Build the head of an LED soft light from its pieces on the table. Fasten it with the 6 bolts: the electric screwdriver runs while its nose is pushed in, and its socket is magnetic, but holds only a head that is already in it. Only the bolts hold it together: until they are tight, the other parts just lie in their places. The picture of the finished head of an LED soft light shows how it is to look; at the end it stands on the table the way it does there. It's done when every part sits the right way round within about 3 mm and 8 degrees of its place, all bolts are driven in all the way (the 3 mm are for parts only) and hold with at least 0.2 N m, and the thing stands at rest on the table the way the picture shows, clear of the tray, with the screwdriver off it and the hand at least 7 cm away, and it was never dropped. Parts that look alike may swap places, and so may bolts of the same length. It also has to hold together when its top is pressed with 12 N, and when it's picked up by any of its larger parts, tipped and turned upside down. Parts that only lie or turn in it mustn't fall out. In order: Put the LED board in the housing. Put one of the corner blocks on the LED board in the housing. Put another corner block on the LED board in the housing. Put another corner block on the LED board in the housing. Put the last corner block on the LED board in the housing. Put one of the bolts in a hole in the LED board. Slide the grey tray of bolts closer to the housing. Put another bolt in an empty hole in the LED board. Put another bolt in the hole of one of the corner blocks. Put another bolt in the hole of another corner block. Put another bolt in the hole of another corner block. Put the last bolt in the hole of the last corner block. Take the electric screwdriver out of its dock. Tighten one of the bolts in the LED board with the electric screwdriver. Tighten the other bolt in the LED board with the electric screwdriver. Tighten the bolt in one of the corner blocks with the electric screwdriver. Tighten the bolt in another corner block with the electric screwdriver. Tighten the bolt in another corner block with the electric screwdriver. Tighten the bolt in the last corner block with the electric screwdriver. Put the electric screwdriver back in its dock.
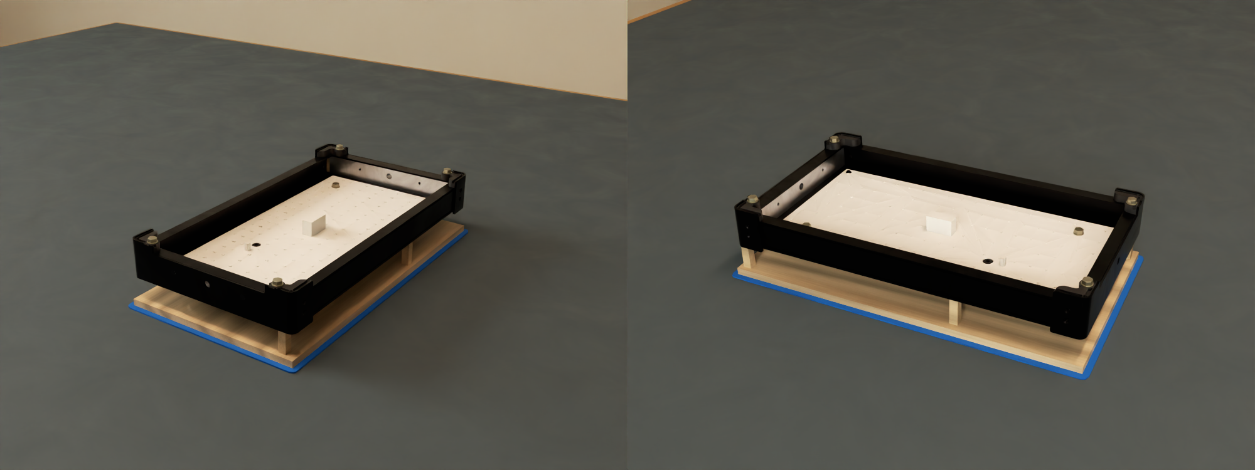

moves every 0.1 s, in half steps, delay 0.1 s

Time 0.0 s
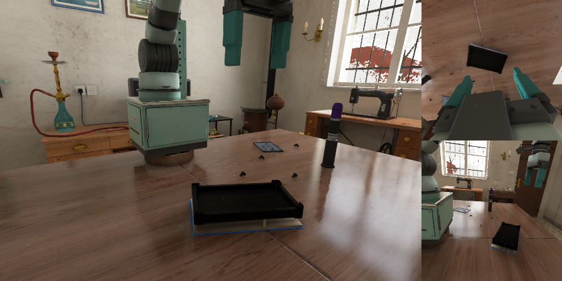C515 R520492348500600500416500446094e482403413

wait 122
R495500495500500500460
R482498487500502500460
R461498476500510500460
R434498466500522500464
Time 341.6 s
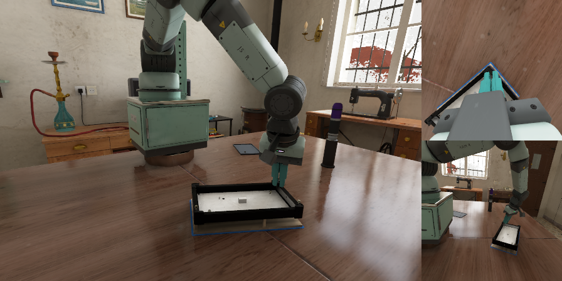C515 R546561380513595530592500460006e483447375

R500504500
hold
R500502500
R500504500
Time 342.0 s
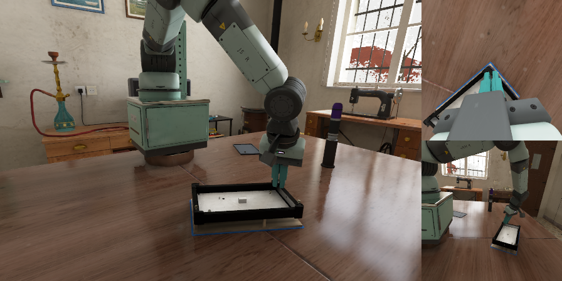C515 R546562379513595530592500460006e483448375

hold
R500504500
hold
hold
R500502500
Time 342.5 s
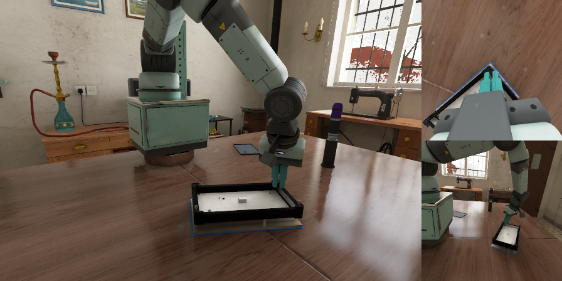C515 R546562379513595530592500460006e483448375

hold
hold
hold
hold
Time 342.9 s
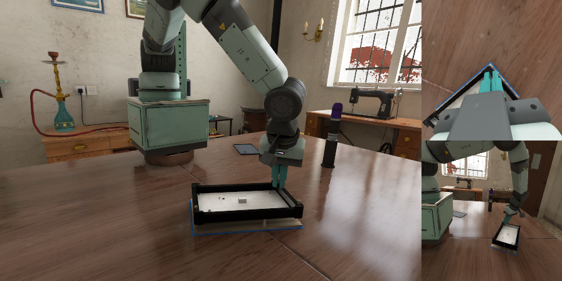C515 R546562379513595530592500460006e483448375

hold
R500502500500500500506
hold
hold
hold
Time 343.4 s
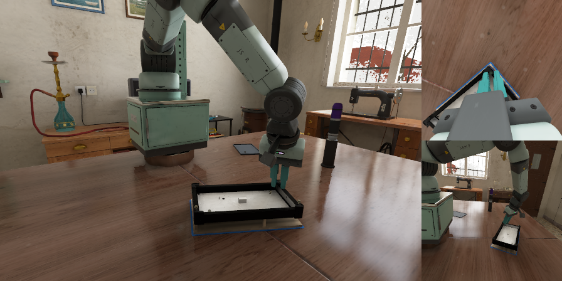C515 R546562379513595530592500460012e483448375

hold
R500496500
R500492500500500500518
R502484500
R502478500
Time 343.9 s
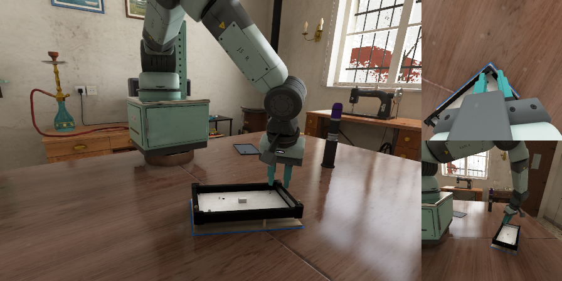C515 R546561379513595530592500460030e483448375

R500482500
hold
hold
hold
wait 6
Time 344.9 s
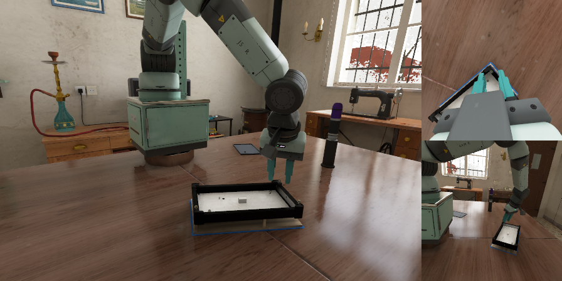C515 R547558379513595530592500460030e482445375

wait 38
R500498500
R500488500
R498478500
R491470505500502500500
R482468515500508500500
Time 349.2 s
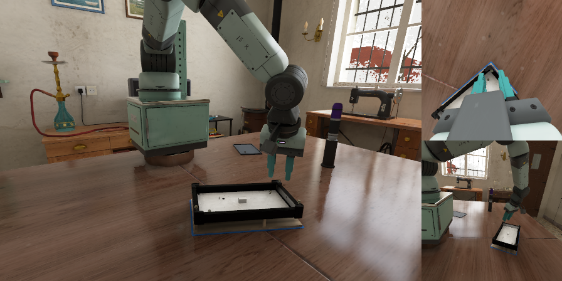C515 R546555379513595530592500460030e482444376

R471476532498528502500
R464488549495550503500
R465496560495560505500
R470496564493562505500
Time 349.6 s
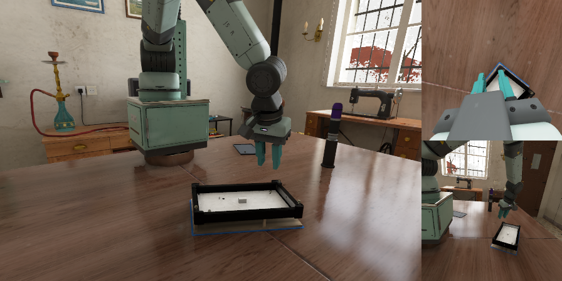C515 R540551387518595524579500438030e479433381

R476498569493562509500
R477498571494564511500
R481498574494564515500
R483500574493562517500
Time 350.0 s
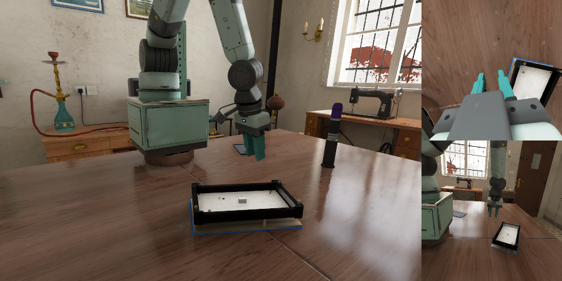C515 R534551402520597510543501410030e490419396

R487502577495560519500
R489502575497560520500
R493502578499560522500
R495504576502558525500
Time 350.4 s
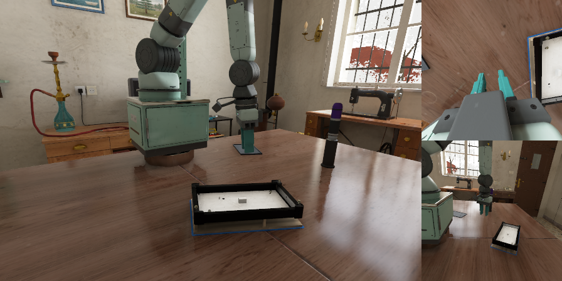C515 R532551418509600500500500400030e508413420

R499506579506558527500
R499506575508556527500
R499506575512556526500
R499506573514556526500e529520537
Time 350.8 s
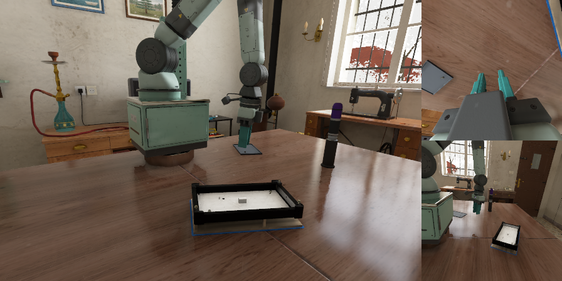C515 R531552434490599505458500409030e518414439

R502508571519556525500
R504510571523556524500
R506510570527554522500
R507510566529552520500
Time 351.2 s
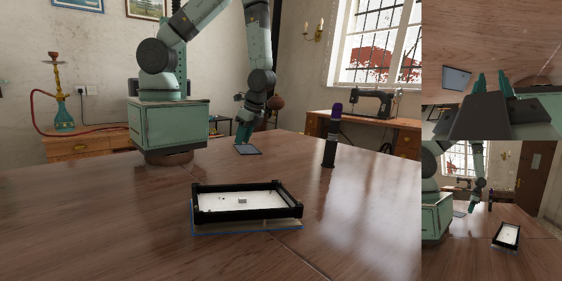C515 R531554449478594525425500434030e523419443

R509510564532552519500
R511512560534552515500e513542439
R514514559537552511500
R514514557539552510500
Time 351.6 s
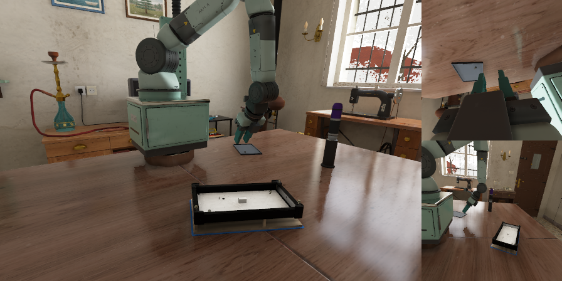C515 R533556462481583553406500467030e527427434

R516516553540552506500
R519518547540550502500
R522520544541548498500
R526524540539546494500
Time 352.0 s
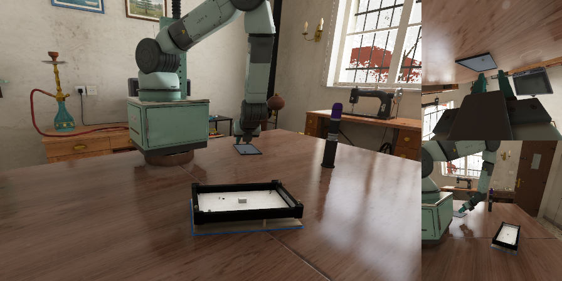C515 R537560473502563578400500503030e527441414

R524526530527532494500
R519526521515518496500
R511522510
R504520503
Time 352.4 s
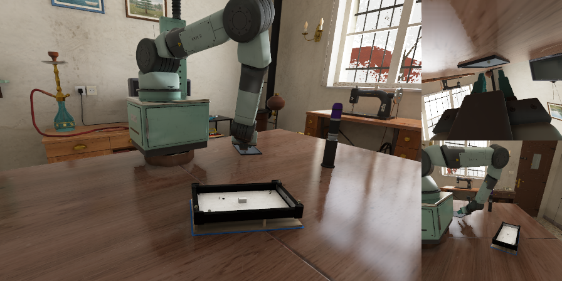C515 R541565479520549585403500523030e524460398

hold
hold
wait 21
R500502500500500500482
R500508502500500498500
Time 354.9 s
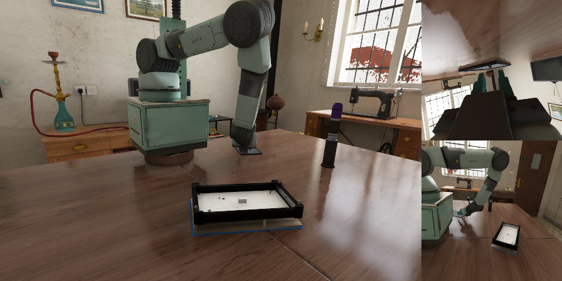C515 R541567479520549585403500523030e524464398

R499510504
R500510502
R500508500
R500508500
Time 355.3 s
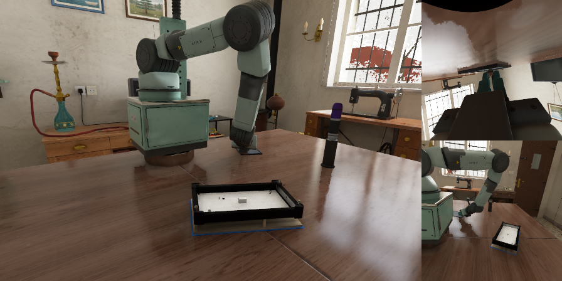C515 R541569480520549585403501523012e524466397

R500506500
R500506500
R500506500
hold
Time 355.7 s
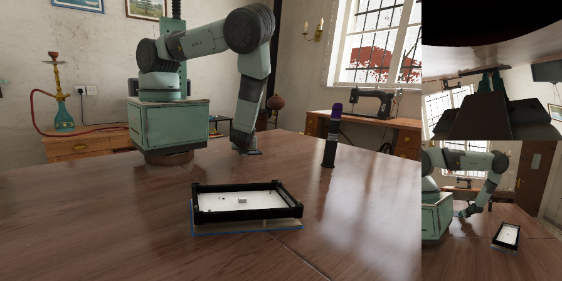C515 R541570480520549585403501523012e525467397

R500502500
R500502500
R500504500
R500500500
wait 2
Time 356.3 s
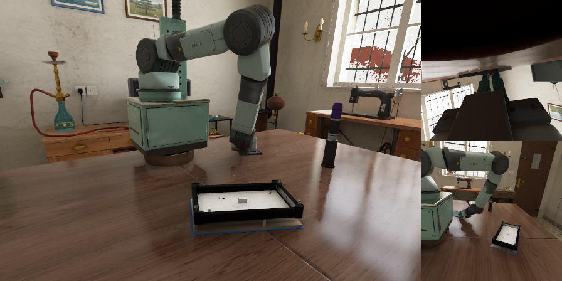C515 R541571480520548585403501523012e525468397

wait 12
R500500500500500500497
hold
R500500500500500500497
R500500500500500500497
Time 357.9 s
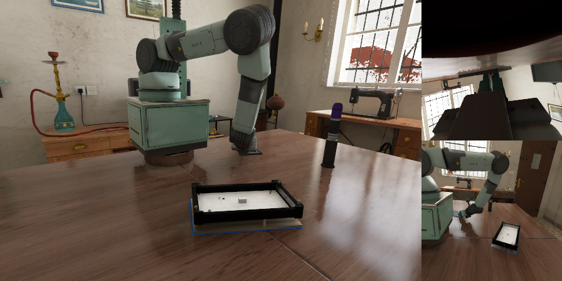C515 R541571480520549585403501523008e525468397

hold
hold
hold
hold
R500500500500500500497
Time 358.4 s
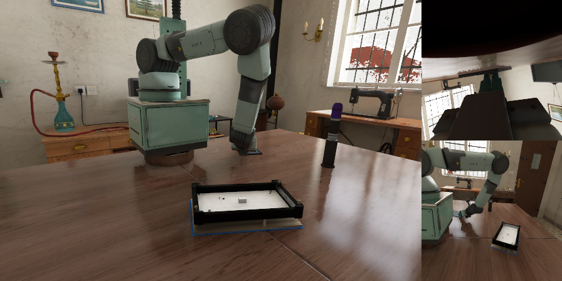C515 R541571480520549585403501523007e525468397

hold
hold
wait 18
R500494500
R500486500
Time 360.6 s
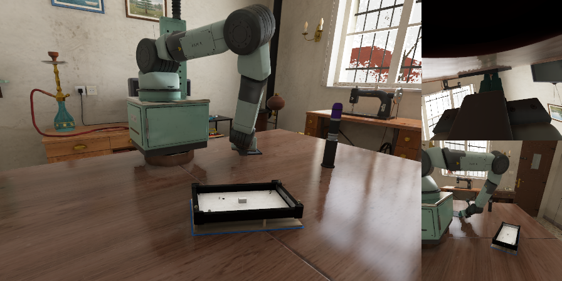C515 R541571480520549585403501523006e525468397

R503470490498500500500
R507454477496498501500
R508442457487496504500
R503436436475490506500
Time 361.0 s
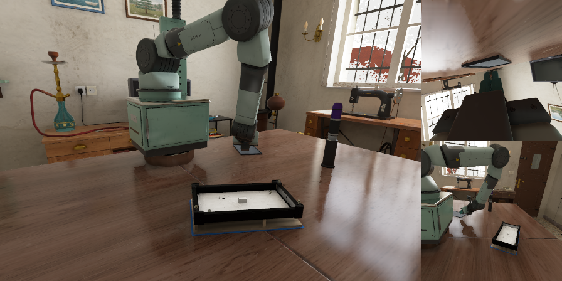C515 R542563477519551584402501522006e523460398

R496436419467484505500
R489442409465478505500
R480452402465474505500
R474462399465470503500
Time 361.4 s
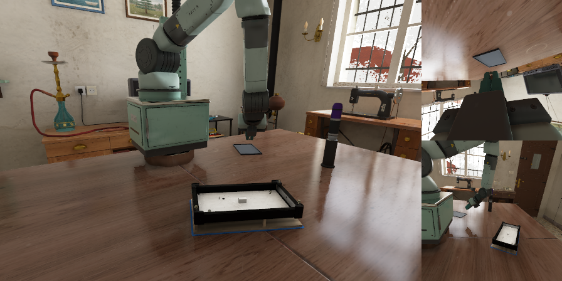C515 R541550459508569571401501510006e519433410

R469468396464464501500
R464474398464460499500
R458480399466454497500
R454486398466450495500
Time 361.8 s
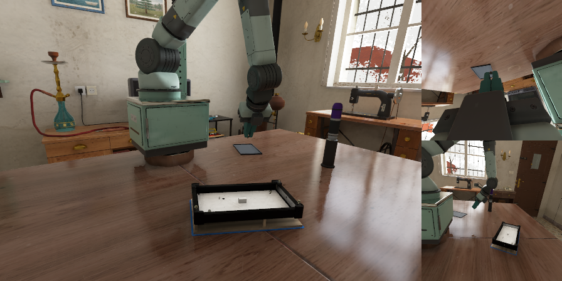C515 R534544438493586551401502484006e514418421

R454490400467448491500
R452494402470444487500
R451498406472440486500
R453500408474438484500
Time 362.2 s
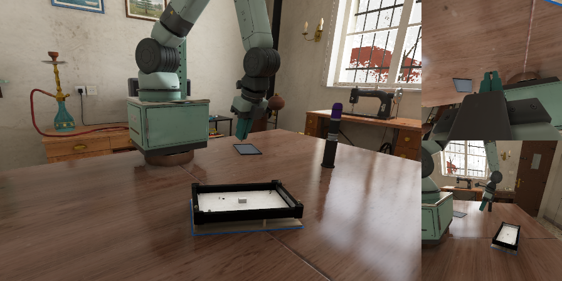C515 R525542417485595527415502448006e509412425

R452504412476438482500
R453508420481438481500
R452510426483436479500
R455510433487438478500
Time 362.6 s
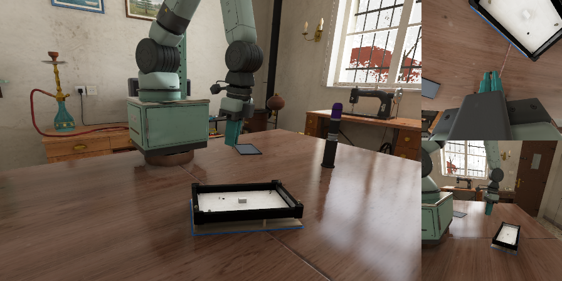C515 R516542400492599506446501416006e502409421

R455512437489438476500
R456514441493438477500
R457516449495438477500
R458518453499438478500
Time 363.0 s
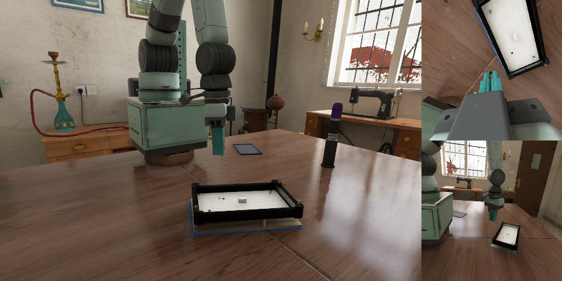C515 R506545387508600500489501401006e486409406

R460520458501438478500
R459522462503438480500
R455526465505438481500
R454530471507440481500
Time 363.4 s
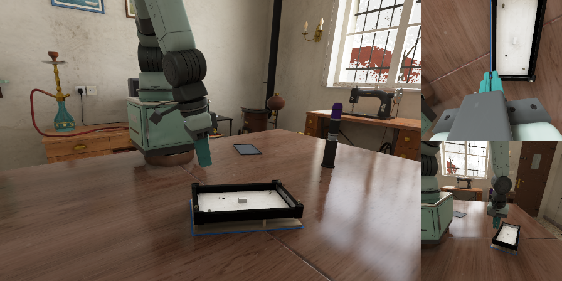C515 R498549378521597508534500406006e460416390

R457532477506454485500
R470532485505474493500
R485528494502490498500
R492522499
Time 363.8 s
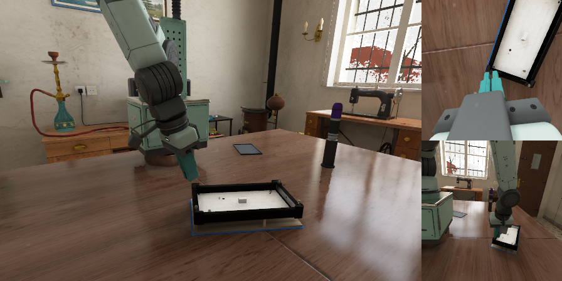C515 R491556374526595519559500420006e439429381

R498514500
R500506500
hold
hold
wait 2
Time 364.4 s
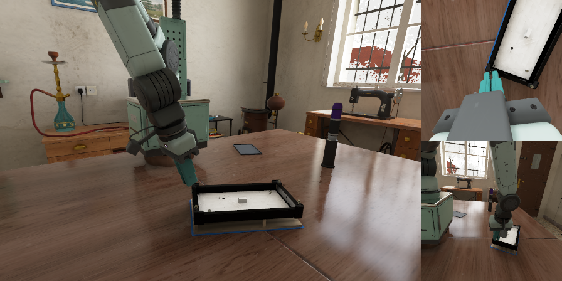C515 R490558374526595519559500420006e439432380

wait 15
R500504500
R500506500498500500500
hold
hold
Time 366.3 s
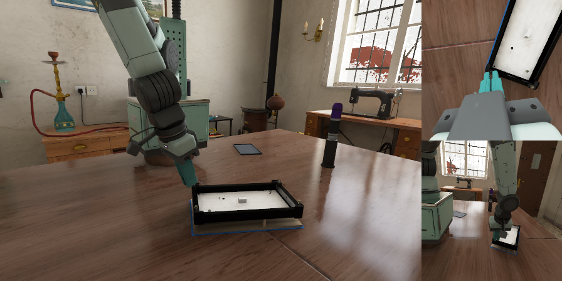C515 R490559374526595518559499420006e439432379

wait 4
R500502500
hold
R500502500
R500502500
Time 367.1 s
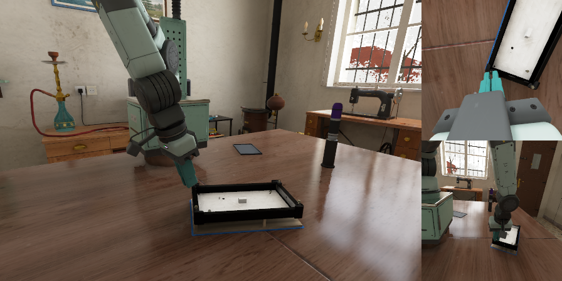C515 R490559374526595518559499420006e439432379

R500504500
R500504500
R500506500
R500506500
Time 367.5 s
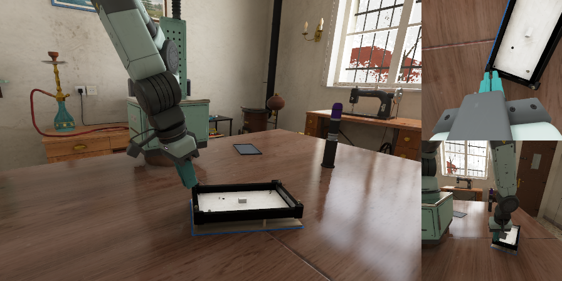C515 R490560374526595518559499420006e439433379

hold
R500502500
R500504500
hold
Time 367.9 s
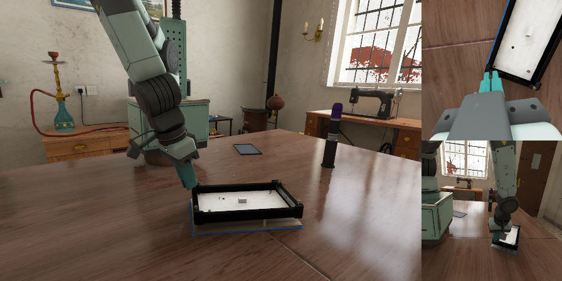C515 R490561374526595518559499420006e440433379

hold
hold
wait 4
R500500500500500500506
hold
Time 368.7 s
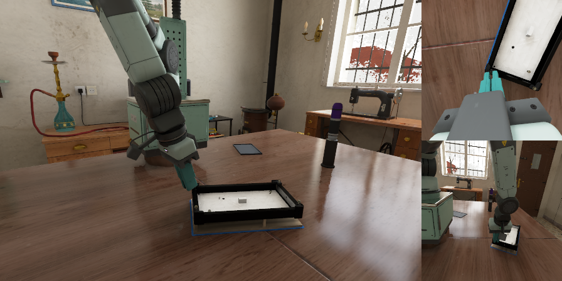C515 R490561374526595518559499420006e440434378

hold
hold
hold
R500494500
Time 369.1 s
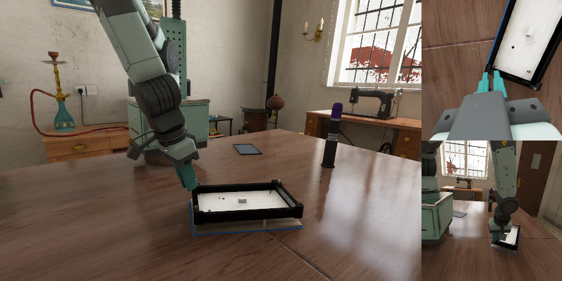C515 R490561374526595518559499420012e440434378

R500488500500500500518
R500482500
R500480500
hold
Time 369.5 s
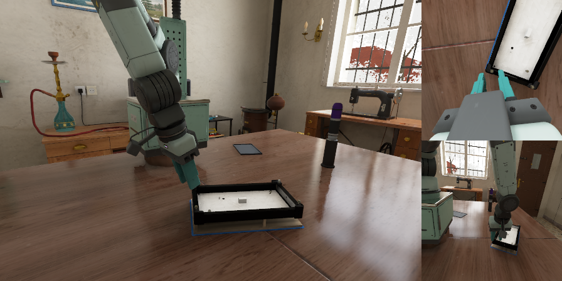C515 R490559374526595518559499420030e439432379

R500496500
hold
hold
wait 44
R500492500
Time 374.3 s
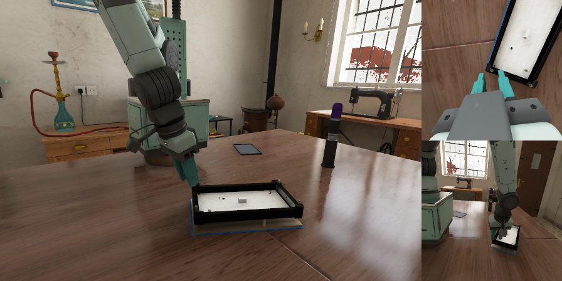C515 R490557374526595518559499420030e439431380

R500482500
R504468499
R508452497
R525436496500506502500
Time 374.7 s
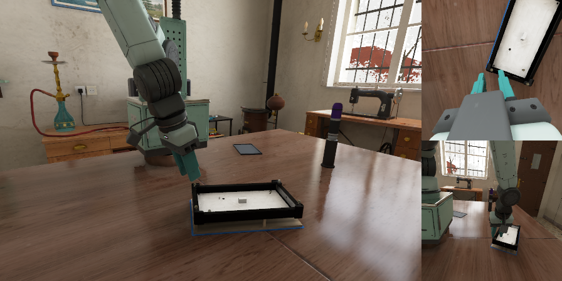C515 R490553373526595518560499420030e438428382

R545424496497516504532
R562420503497522504500
R569424510497526504500
R579430516497530506500
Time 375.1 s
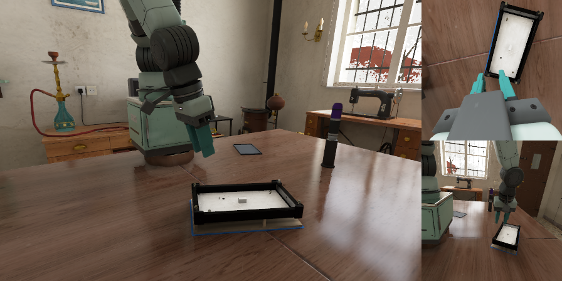C515 R500537374525596514549499413040e443417390

R584438520499530506500
R587444525499530506500
R587450529499530506500
R588454531499528506500
